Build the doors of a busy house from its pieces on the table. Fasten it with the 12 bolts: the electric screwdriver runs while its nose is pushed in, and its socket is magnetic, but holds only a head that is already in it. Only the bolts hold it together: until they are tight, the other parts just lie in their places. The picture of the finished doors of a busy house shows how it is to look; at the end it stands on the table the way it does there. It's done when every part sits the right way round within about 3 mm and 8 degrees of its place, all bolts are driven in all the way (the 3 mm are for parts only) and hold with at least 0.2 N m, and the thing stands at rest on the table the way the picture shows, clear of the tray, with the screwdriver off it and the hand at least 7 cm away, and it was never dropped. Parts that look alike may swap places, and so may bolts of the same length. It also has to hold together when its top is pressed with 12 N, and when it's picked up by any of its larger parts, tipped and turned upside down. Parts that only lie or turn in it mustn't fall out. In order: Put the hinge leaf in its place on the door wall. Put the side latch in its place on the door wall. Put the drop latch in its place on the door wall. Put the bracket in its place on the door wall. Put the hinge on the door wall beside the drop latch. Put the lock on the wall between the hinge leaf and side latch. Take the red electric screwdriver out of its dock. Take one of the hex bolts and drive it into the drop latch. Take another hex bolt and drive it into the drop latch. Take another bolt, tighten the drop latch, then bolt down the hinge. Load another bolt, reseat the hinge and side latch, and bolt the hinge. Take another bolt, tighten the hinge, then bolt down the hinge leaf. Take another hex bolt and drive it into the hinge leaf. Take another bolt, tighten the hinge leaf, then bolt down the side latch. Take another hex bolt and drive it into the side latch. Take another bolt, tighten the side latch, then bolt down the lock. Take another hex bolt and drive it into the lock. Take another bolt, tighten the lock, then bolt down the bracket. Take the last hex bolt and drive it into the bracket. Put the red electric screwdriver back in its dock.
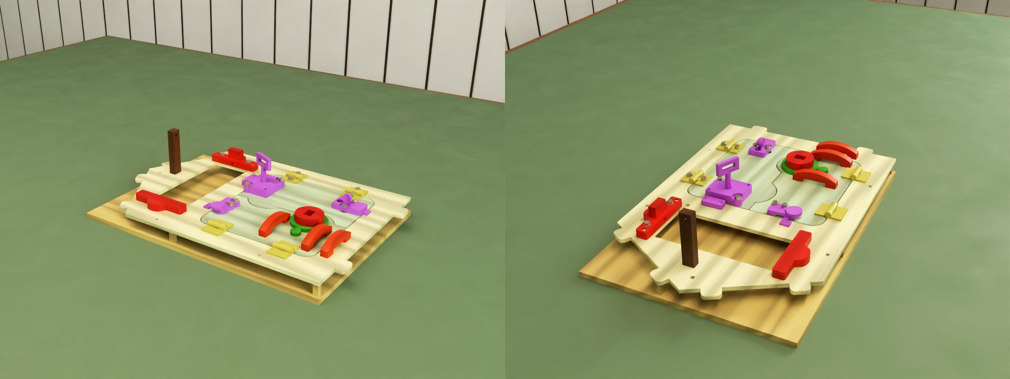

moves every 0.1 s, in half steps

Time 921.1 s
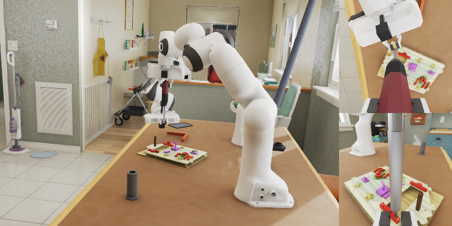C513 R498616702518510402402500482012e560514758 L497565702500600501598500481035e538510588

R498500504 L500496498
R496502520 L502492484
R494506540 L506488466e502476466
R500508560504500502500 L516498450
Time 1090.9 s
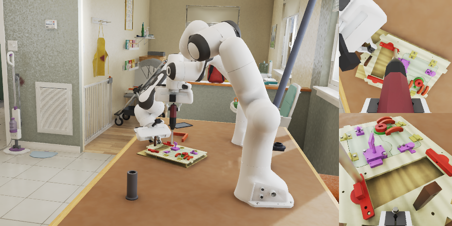C513 R492640686544551426414501449002e547526747 L509593681500600501598500481035e542500574

L502494500
L502490500
L502488500
hold
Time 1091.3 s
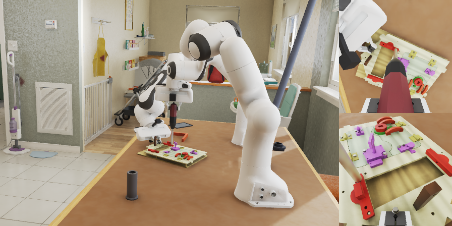C513 R492640686544551426414501449002e547526747 L509592681500600501598500481035e542499573

hold
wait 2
L500496500
hold
hold
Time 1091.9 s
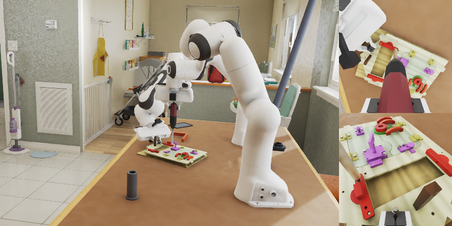C513 R492640686544551426414501449002e547526747 L509591681500600500598500481035e542499573

hold
L498500500
L500502500
L500504500
L500502502
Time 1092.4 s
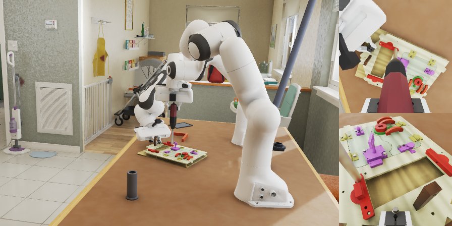C513 R492640686544551426414501449002e547526747 L509592681500600500598500481035e542499574

L500502502
hold
L502504500
hold
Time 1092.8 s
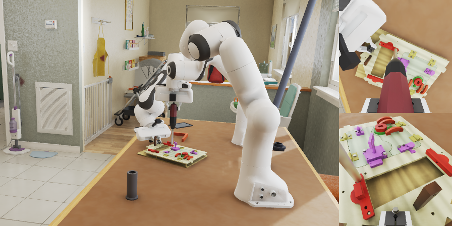C513 R492640686544551426414501449002e547526747 L509592681500600500598500481035e542499574

L500506500
L500506500
L500508500502498500500
L502508500502492500500
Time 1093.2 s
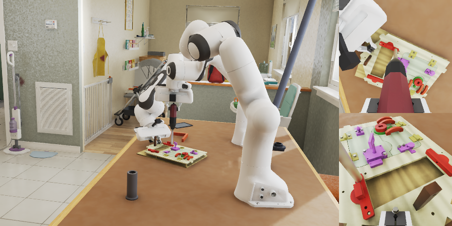C513 R492640686544551426414501449002e547526747 L509593681500600500599500483035e542500574

L502506500502486500500
L502508500500484500500e496502500
L500504498500486498500
L500502498500496498500
